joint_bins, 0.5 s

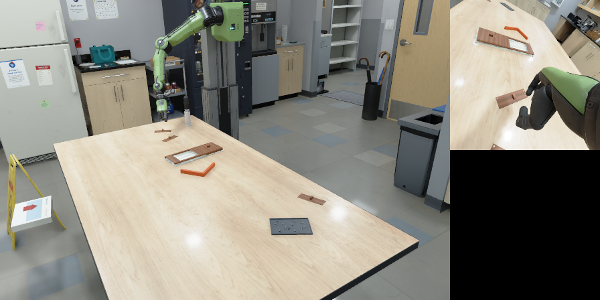R joints -47 52 69 6 77, 159 -556 100, 2 9 -100, 89 -46 -3, 15, tips 17 26 107, 17 68 108, 6 44 74, -10 40 66. Torso joints 917. Base. Camera 2140 -1286 778, -79 46 -40, 52 86 -4

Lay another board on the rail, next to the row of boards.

128 128 128 128 128 41 128 128 128 128 128 128 128 128 128 128 128 128 128 67 128 128
